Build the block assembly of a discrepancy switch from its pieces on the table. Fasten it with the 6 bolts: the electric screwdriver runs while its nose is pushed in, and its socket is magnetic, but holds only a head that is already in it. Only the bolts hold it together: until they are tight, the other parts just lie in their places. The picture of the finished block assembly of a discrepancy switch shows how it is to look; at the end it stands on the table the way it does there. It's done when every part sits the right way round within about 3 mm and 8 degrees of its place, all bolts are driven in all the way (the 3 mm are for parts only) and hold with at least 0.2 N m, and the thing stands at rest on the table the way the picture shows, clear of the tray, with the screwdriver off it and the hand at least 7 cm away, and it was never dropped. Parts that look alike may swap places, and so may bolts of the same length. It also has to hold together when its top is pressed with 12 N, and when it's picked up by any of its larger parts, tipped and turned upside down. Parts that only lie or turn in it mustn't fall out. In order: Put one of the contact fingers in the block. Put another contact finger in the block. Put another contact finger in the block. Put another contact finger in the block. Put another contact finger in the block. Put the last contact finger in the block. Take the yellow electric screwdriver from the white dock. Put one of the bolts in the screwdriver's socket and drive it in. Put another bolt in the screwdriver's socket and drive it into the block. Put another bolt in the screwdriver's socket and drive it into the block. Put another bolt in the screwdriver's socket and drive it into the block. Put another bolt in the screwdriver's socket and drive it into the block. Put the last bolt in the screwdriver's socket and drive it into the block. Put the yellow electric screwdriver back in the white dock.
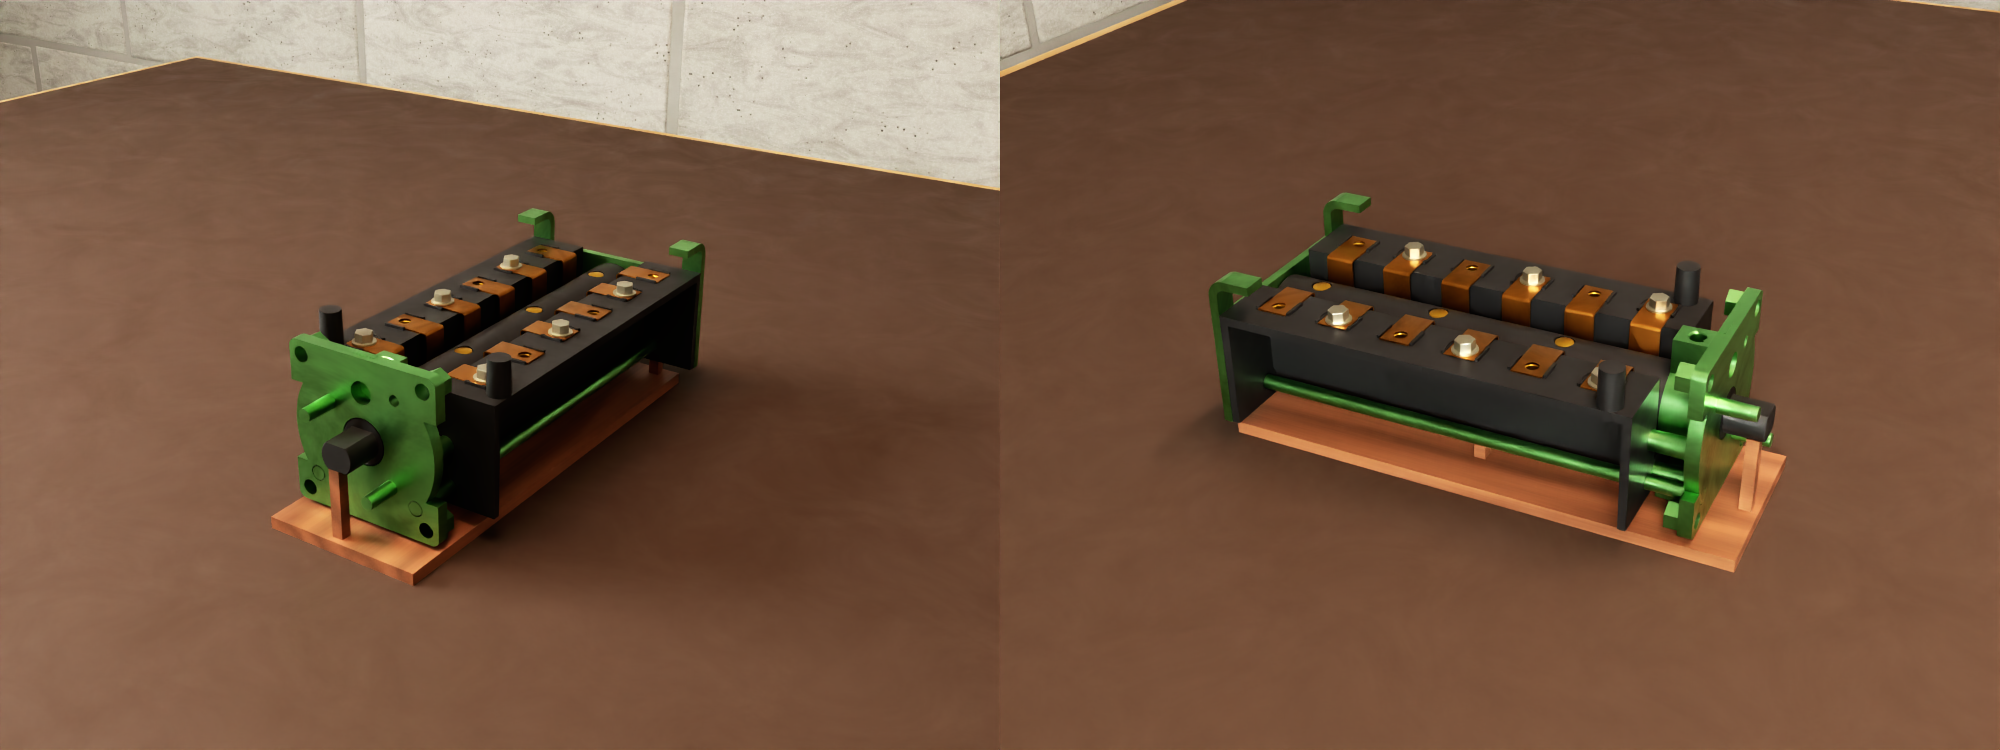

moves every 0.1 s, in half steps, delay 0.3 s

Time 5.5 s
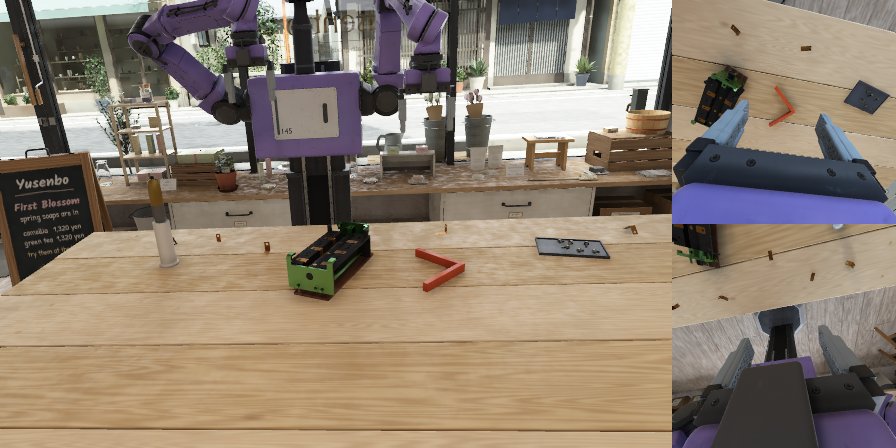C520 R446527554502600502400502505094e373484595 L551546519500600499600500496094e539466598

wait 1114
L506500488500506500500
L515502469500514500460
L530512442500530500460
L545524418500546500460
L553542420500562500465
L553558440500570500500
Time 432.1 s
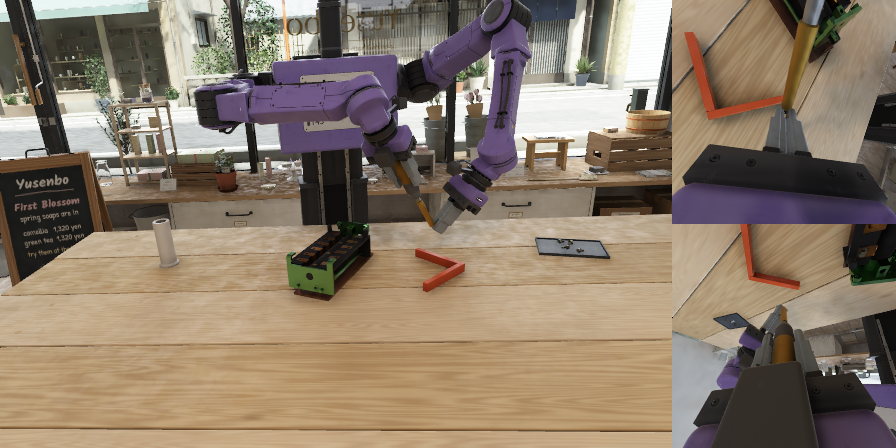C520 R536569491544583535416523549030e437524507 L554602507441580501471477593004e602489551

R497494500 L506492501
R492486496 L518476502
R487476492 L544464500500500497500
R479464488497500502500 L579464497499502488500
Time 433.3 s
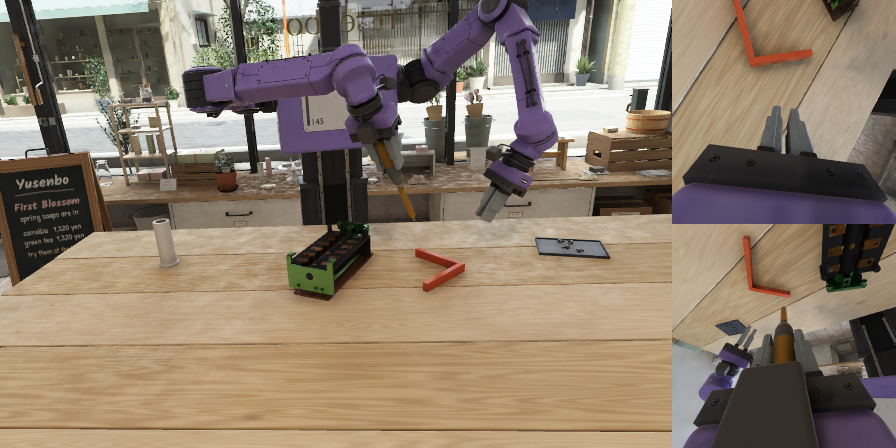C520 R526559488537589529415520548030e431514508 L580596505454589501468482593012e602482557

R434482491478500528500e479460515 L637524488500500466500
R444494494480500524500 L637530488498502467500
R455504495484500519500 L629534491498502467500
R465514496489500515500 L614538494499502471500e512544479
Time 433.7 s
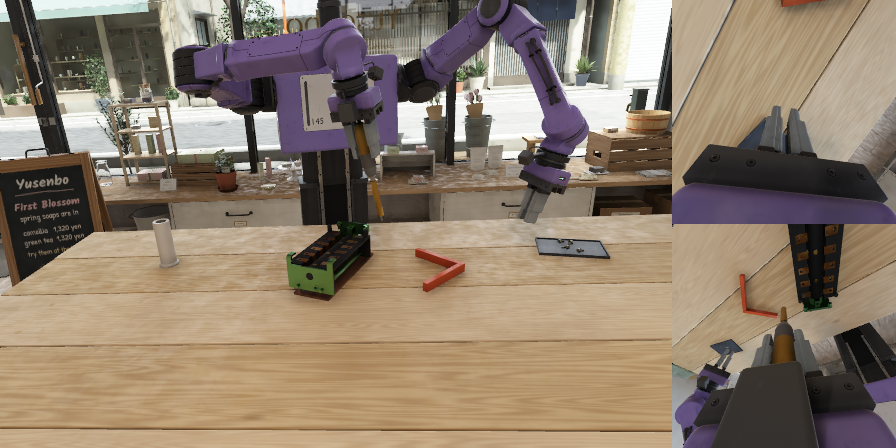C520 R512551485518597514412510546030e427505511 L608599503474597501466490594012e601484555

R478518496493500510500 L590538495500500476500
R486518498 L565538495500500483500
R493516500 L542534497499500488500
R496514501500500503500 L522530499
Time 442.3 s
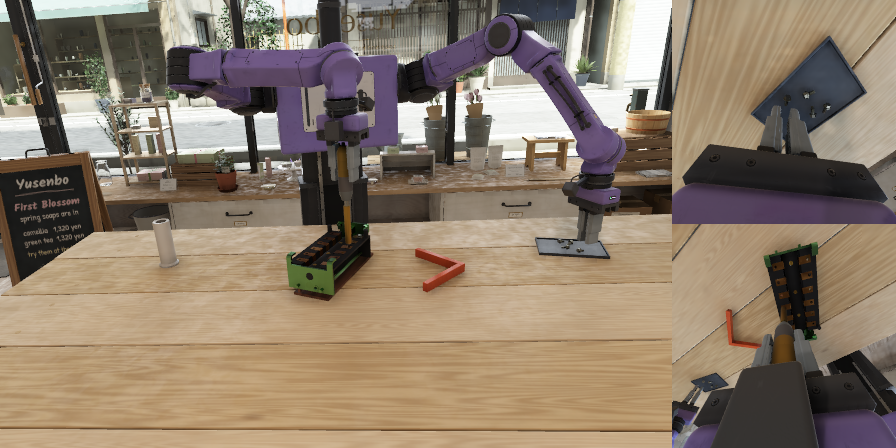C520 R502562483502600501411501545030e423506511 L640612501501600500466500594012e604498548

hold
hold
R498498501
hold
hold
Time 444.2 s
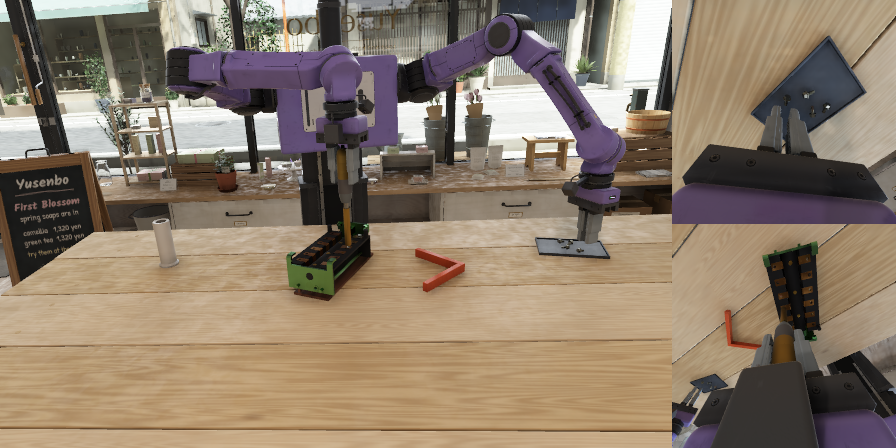C520 R501564484502600501411502545030e423506511 L640612501501600500466500594012e604498548

hold
R500508500
hold
R500508500
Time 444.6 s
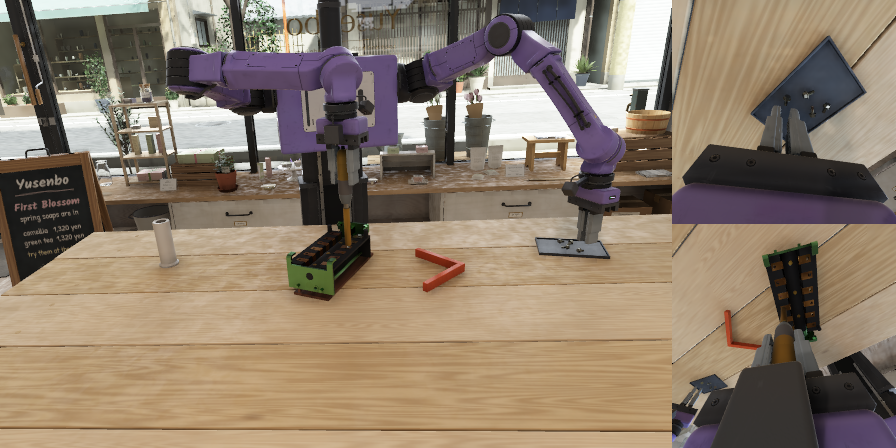C520 R501564484502600501411501545030e423506511 L640612501501600500466500594012e604498548

R500508500
hold
R500508500 L500500500
R500508500
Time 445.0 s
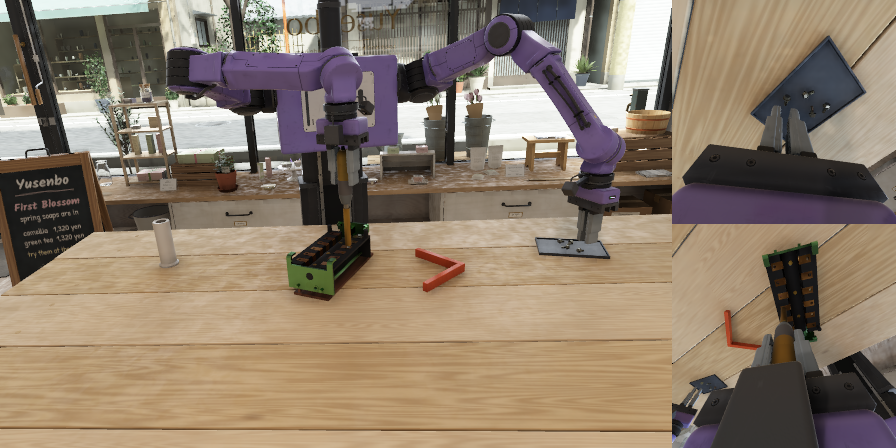C520 R501564484502600501411501545030e423506511 L640612501501600500466500594012e604498548

R500510500
hold
Re498514497
R500508500
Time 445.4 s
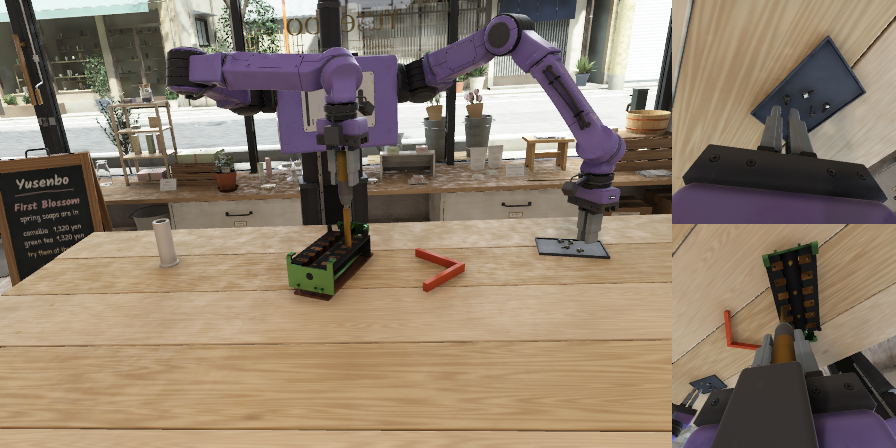C520 R501565484502600501411501545030e423506511 L640612501501600500466500594012e604498548

R500510500
hold
hold
R499510498
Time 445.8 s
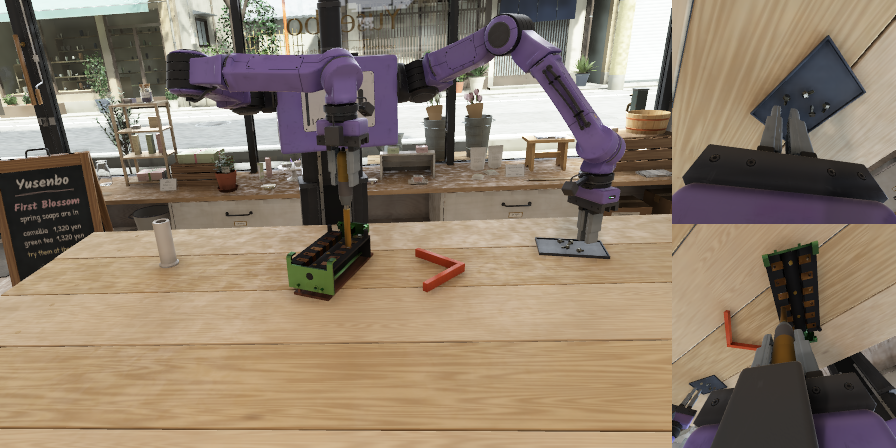C520 R502565484502600501411501545030e423508511 L640612501501600500466500594012e604498548

hold
hold
R500510500
hold
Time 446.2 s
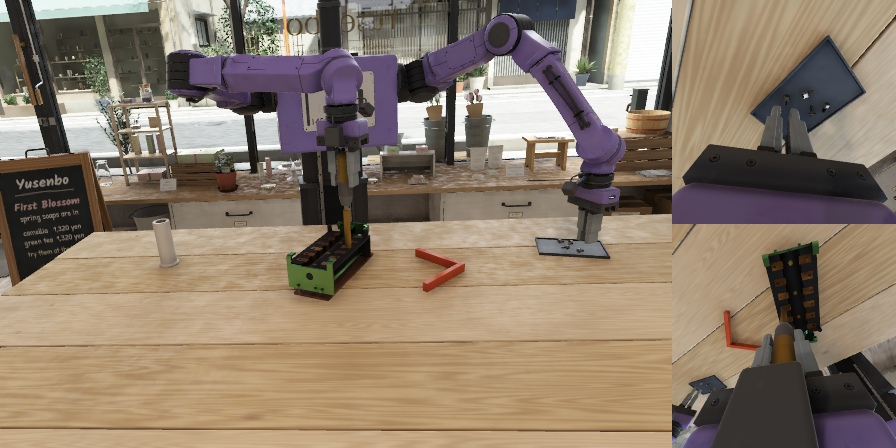C520 R502565484502600501411501545030e423508510 L640612501501600500466500594012e604498548

R500510500
hold
hold
hold
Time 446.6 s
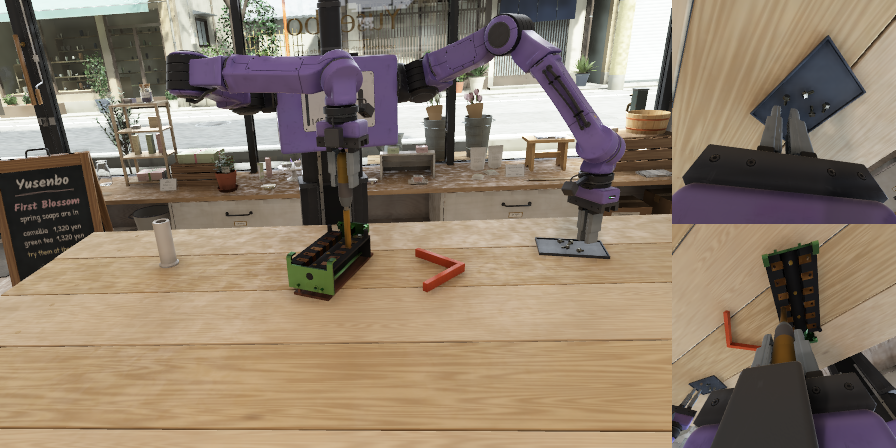C520 R501566484502600501411501545030e423508510 L640612501501600500466500594012e604498548

hold
hold
hold
hold
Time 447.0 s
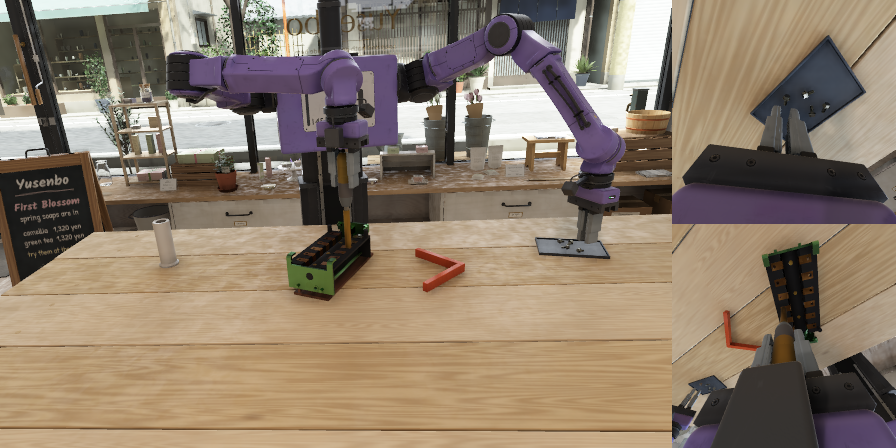C520 R501566484502600501411501545030e423508510 L640612501501600500466500594012e604498548

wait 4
R500502500
R500496500
R500492500
R498492501
R498492501
R498488501
R500484500
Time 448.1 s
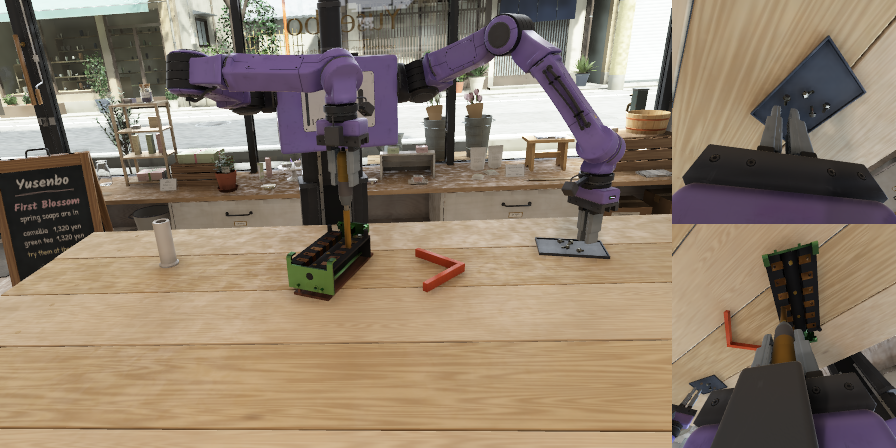C520 R502565484502600501411501545030e423507511 L640612501501600500466500594012e604498548

R501482502
R501478502
R500470500
R498458501
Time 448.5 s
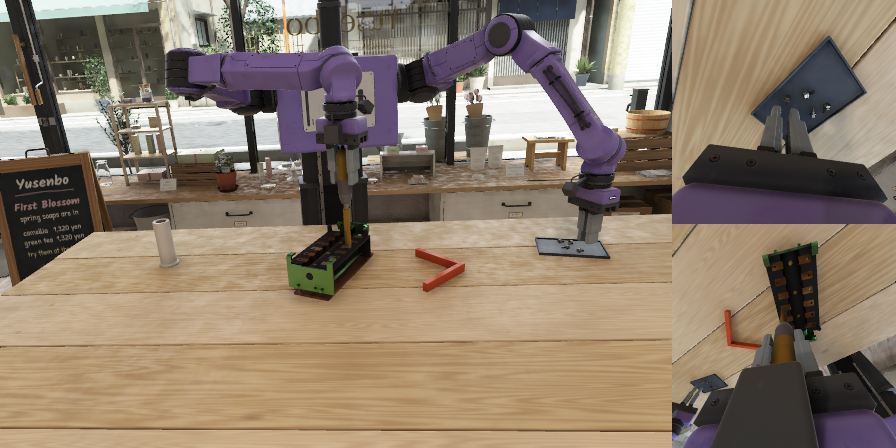C520 R501564484502600501411501545030e423507511 L640612501501600500466500594012e604498548

R498450501e499480506
R498452501
R499458498
R500468500
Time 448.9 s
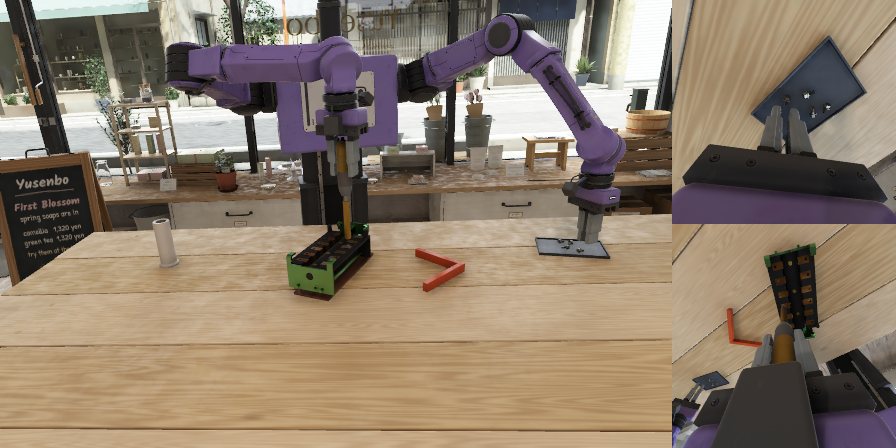C520 R501559484502600501411501545030e423503512 L640612501501600501466500594012e604498548

R501476502
hold
hold
hold
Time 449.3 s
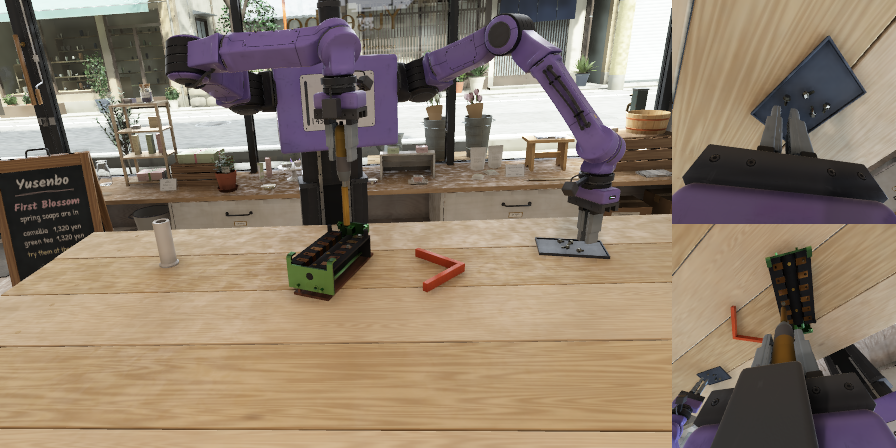C520 R501551484502600501411501545030e423500513 L640612501501600500466500594012e604497548

hold
hold
hold
hold
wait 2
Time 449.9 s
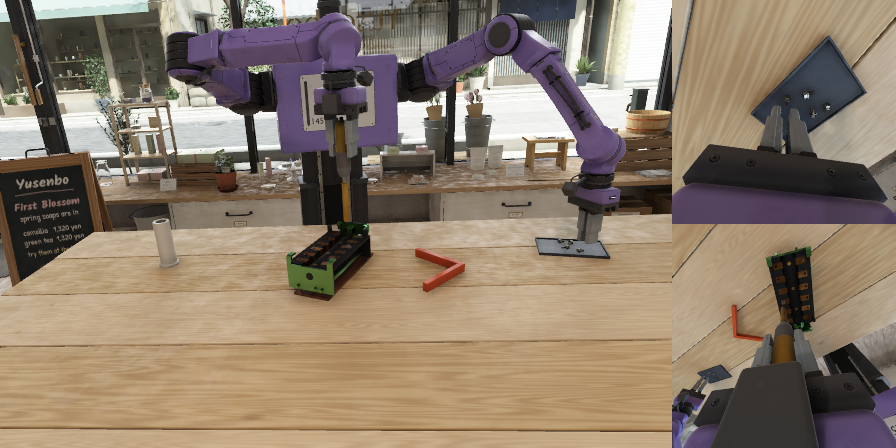C520 R501550484502600501411501545030e423499513 L640612501501600500466500594012e604497548

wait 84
L500504500
L498508501
L498512501
L498514501
L498514501
L498514501
L498514501
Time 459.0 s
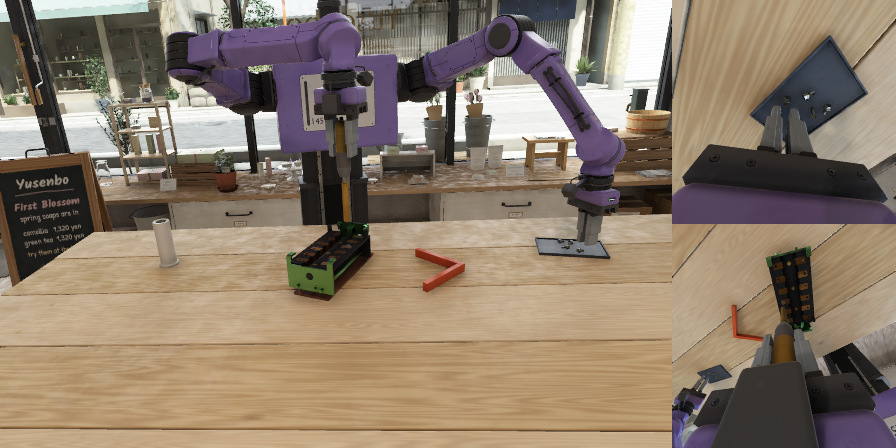C520 R501550484502600501411501545030e423499513 L640613501501600500466500594012e604498547

L500514500
L500512500
L501510502
L501508502
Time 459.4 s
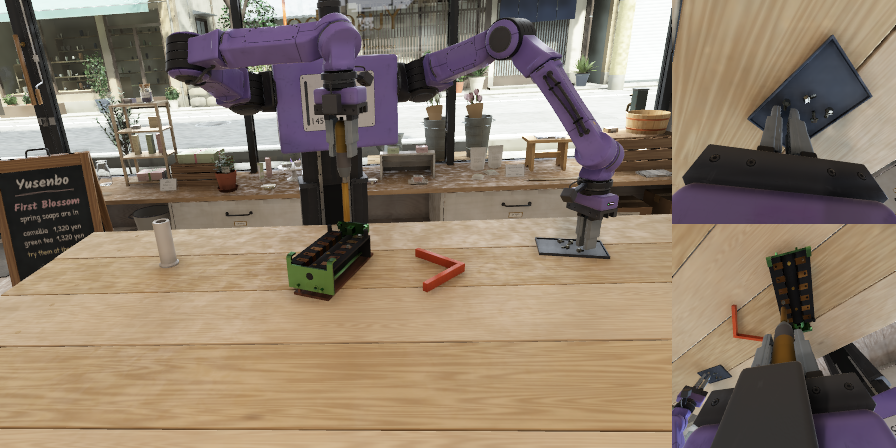C520 R501550484502600501411501545030e423499513 L640616501501600501466500594012e604500547

L501506502
L500504500
hold
hold
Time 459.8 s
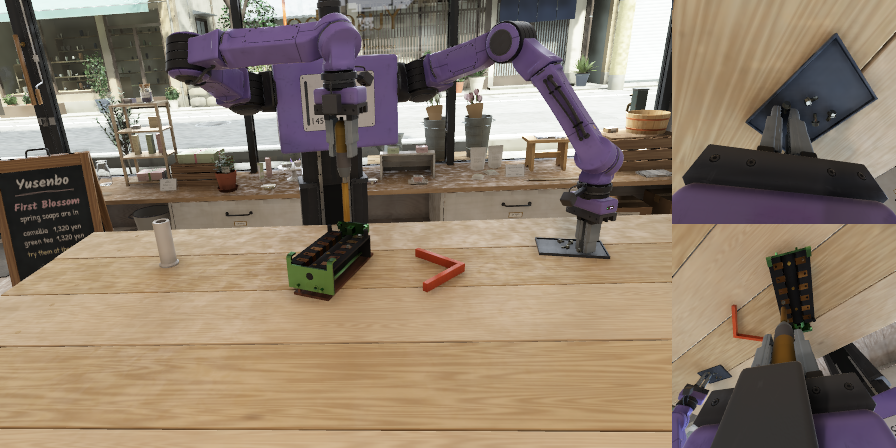C520 R501550484502600501411501545030e423499513 L640618502501600501466500594012e604502546

R500498500 L500502500500502500497
hold
hold
L500502500500500500497
hold
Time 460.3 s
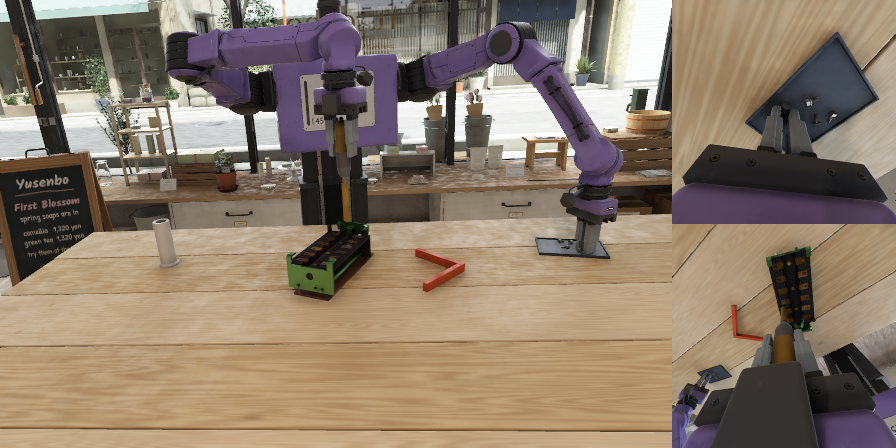C520 R501550484502600501411501545030e423499513 L640618502501600500466500594012e604502546

hold
hold
hold
L498502501500500500506
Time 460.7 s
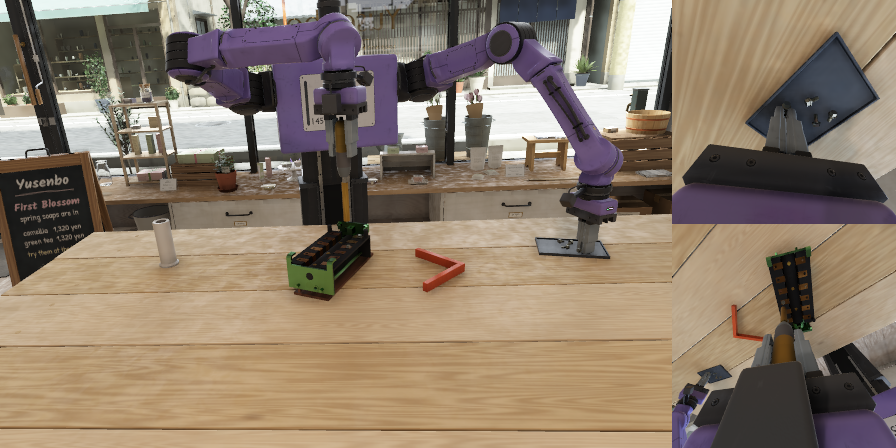C520 R501550484502600501411501545030e423499513 L640618501501600500466500594004e604502546

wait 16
L500502500500500500490
R500492500 L498488501
R502484499502502499500 L496466501501500502500
R509474496503504493500 L473442497500500507500
R521466495505510487500 L439428494500502517500
R536466492508516480500e510506497 L405430487498502528500
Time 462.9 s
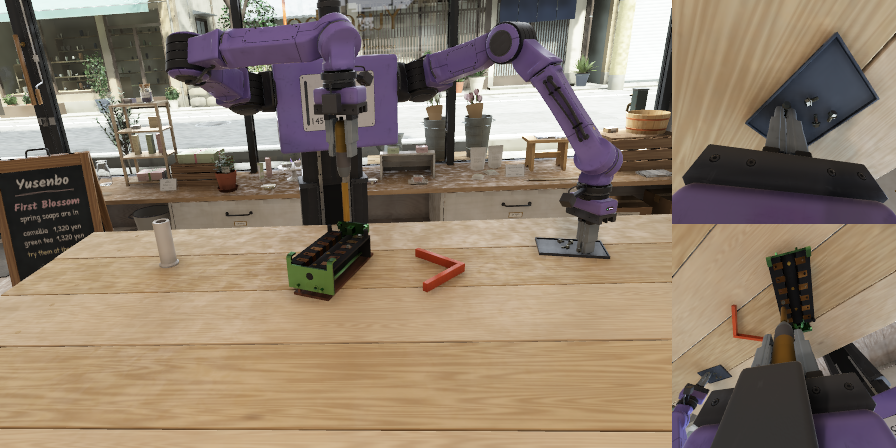C520 R501550484502600501411501545030e423499513 L640618502501600500466500594004e604502546

R548474488514522475500 L382440484498504536500
R557486484516526471500 L371454482498504538500
R562496483518526470500 L366462481499504540500
R562504483519526469500 L364468482499504540500
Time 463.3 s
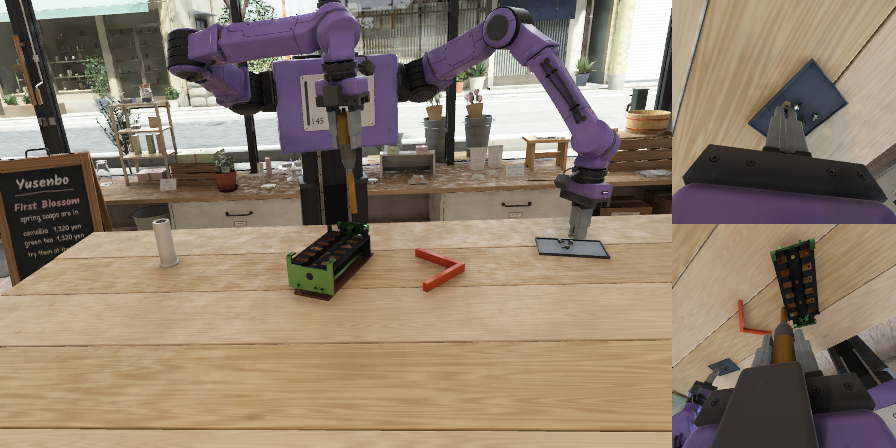C520 R504545483509600504413506550030e424498513 L631607500494600500467498594004e603493549

R560508484521526470500e517536486 L361470482498504541500e515500514
R557510486520524473500 L361474482498504541500
R553512489520522476500 L361476482496504542500
R547514491516518478500 L364478482496504542500
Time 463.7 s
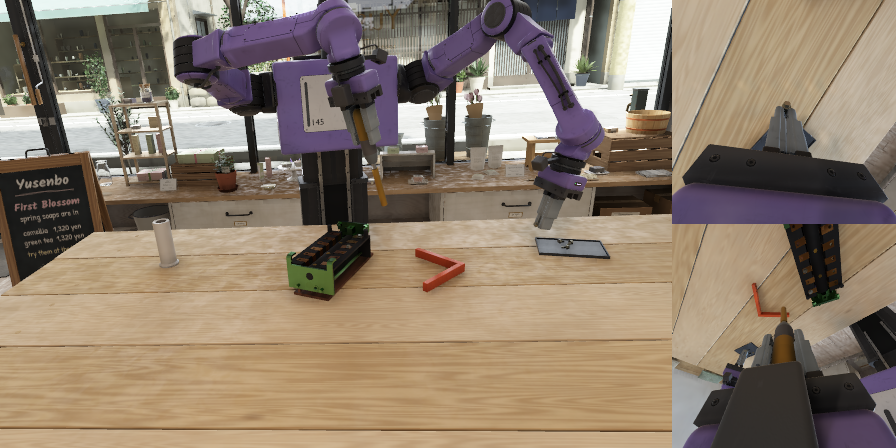C520 R515544480527596512424513563030e428502511 L608600497471596499470492595004e602488553

R541516492514514482500 L364478482496502542500
R534514495511510487500 L371478482496502540500
R528512497509508489500 L385482484496502535500
R522512499507506493500e506522495 L410486488495502528500
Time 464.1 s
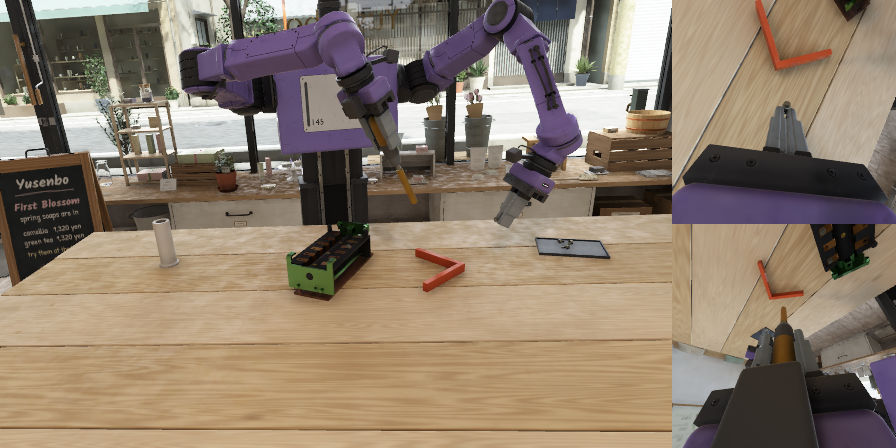C520 R524546478543588519436515575030e431507509 L584595494449586498475487596004e605490554

R516512501505504494500 L430492491496500522500
R512510503 L449494495499500516500
R508510501502502499500 L463496497499500513500
R507506503 L476496498
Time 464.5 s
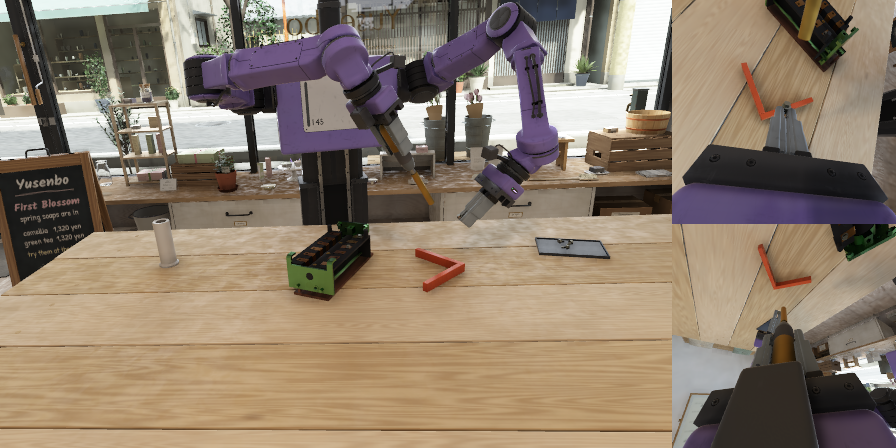C520 R529549477550584521441515579030e433511508 L565592491433574497479485597004e606494552

hold
hold
hold
hold
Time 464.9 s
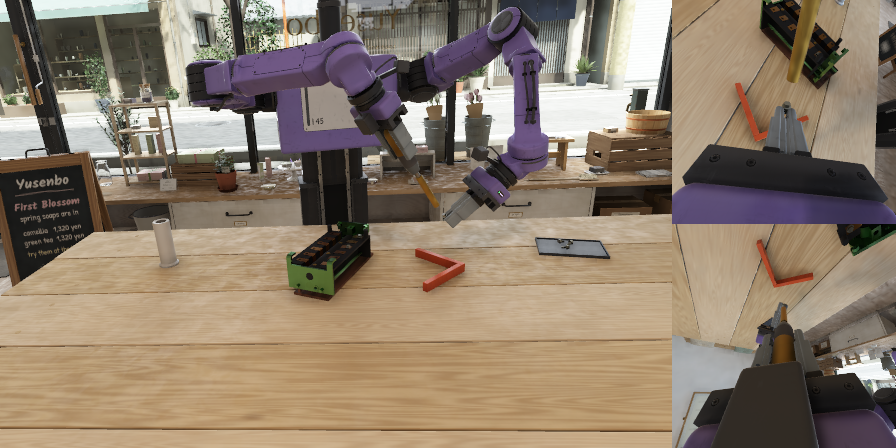C520 R532551477551583522442514580030e434513508 L556591490426567497481484597004e606496551

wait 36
R500500500500500497500
R501508502
R504518505
R506520505500500497500
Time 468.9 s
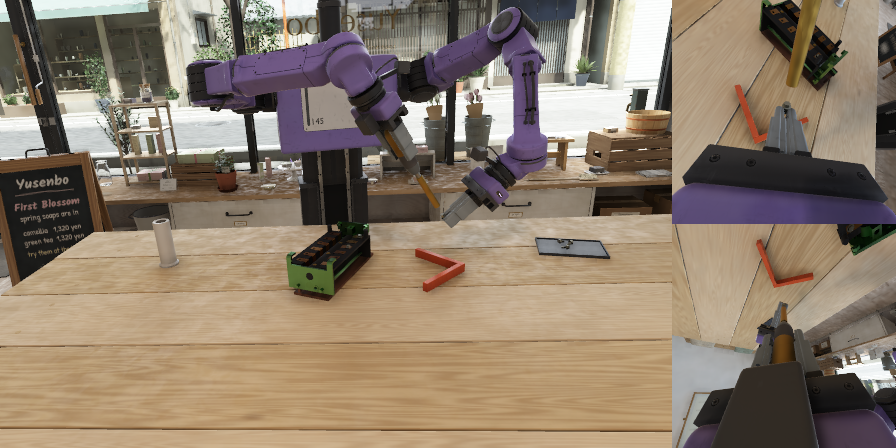C520 R532551478551583522442514580030e434513508 L556591489426567497481484597004e606496551

R507518507
R506512505
R505510504
R504506502 L501498502
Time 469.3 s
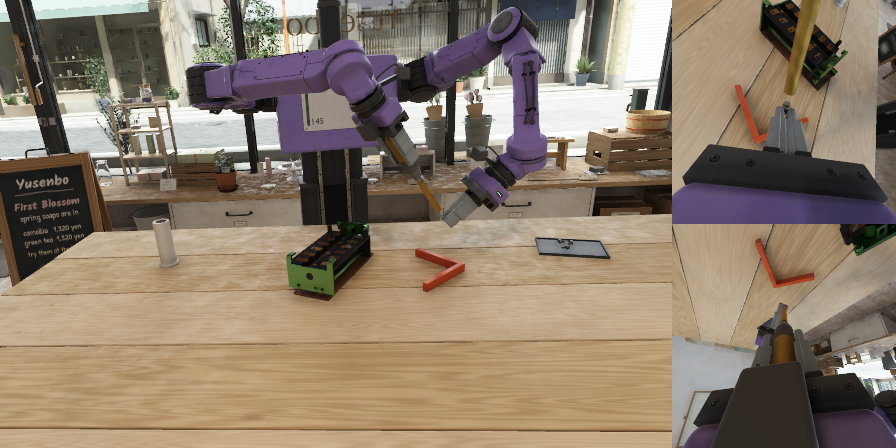C520 R533554478552582522442515580030e434514508 L556591489426567497481484597004e606496551

hold
R501500502
hold
hold
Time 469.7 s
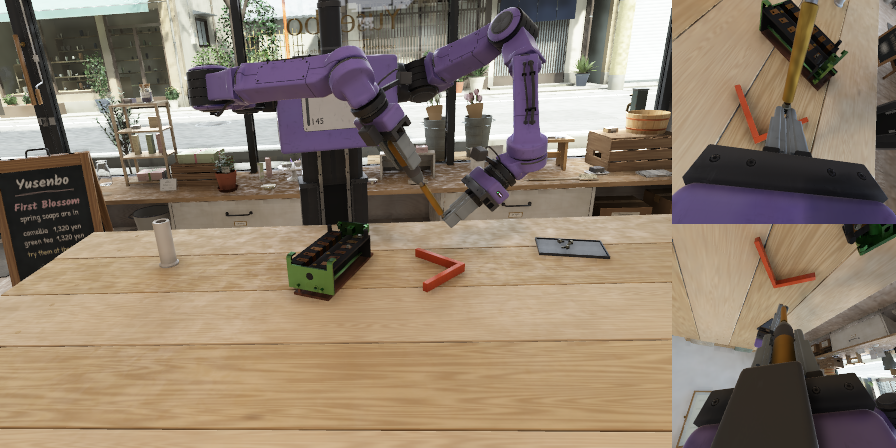C520 R534556479553582522443515580030e434515508 L556591490426567497481484597004e606496551

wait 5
R500500500
R501502502
R504502502
R504502502
R504502502
R502504503
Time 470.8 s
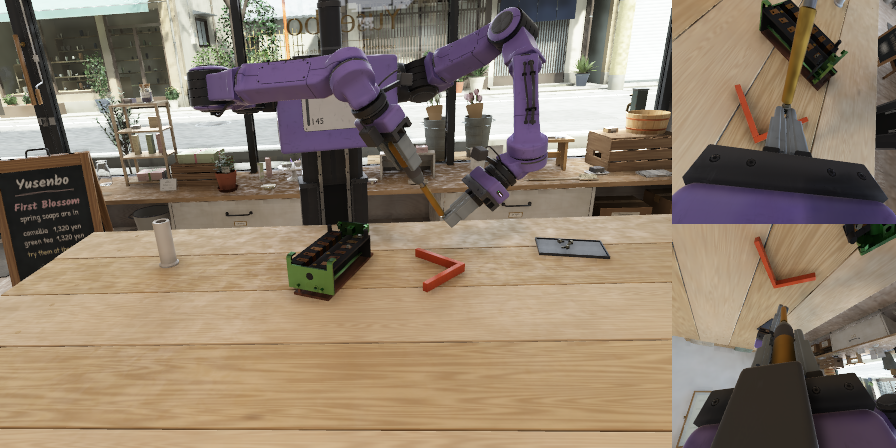C520 R534557479553582522443515580030e434515508 L556591490426567497481484597004e606496551

R502506503 L497498500
R504506502
R504506502
R504506502
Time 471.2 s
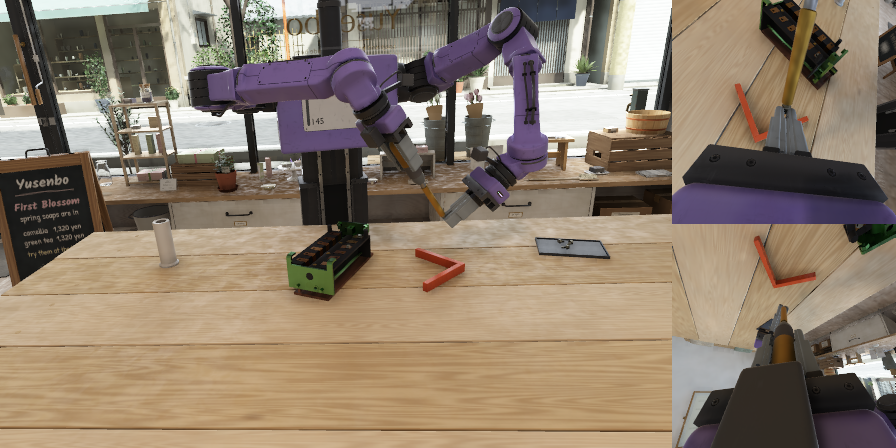C520 R534557479553582522442515580030e435515508 L556591490426567497481484597004e606496551

R505506504
hold
hold
hold
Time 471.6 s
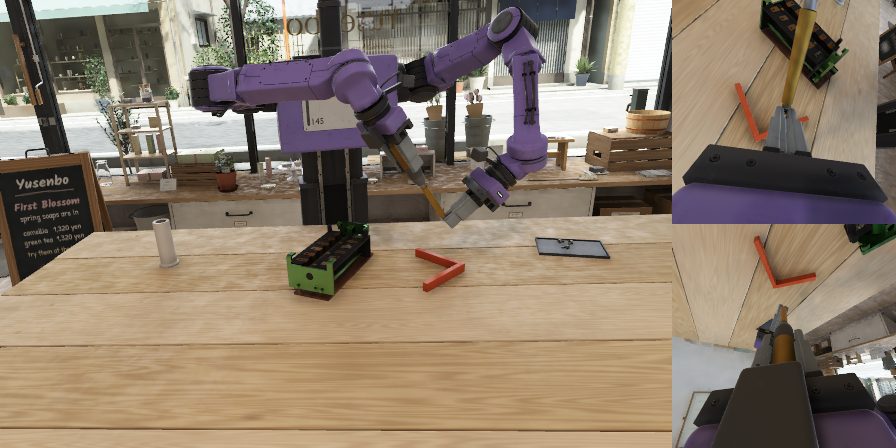C520 R535558479553582523442515580030e435515508 L556591490426568497481484597004e606496551

R505506504
hold
hold
R504506505
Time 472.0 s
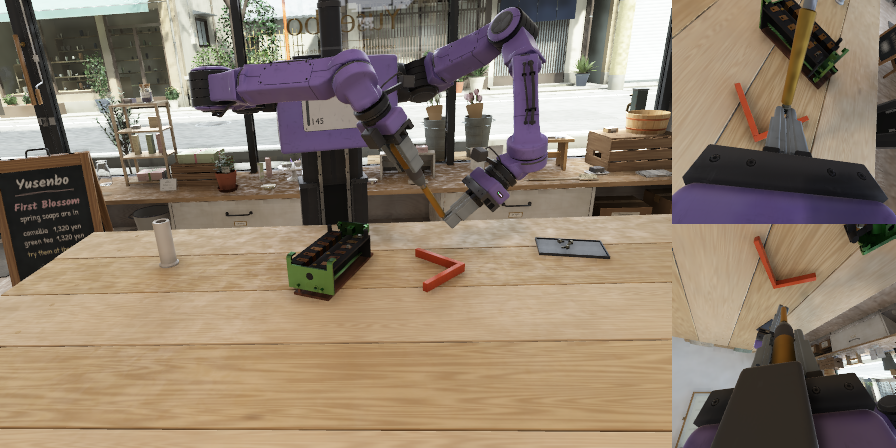C520 R535558479552582522442515580030e435515508 L556591490426568497481484597004e606496551

hold
R502504503
hold
hold
